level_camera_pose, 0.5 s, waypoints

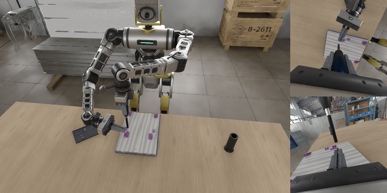R -140 757 651, 95 12 -30, -30 0 -95, 2. L -111 603 642, 0 100 0, 13 0 99, 31. Base. Camera 1590, -2 63 77, 100 3 0
R465689413595512470470500405002 L472651411500600500513500599031 B500500500

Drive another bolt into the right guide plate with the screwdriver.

R470689411595512470470500405005 L472651411500600500513500599000
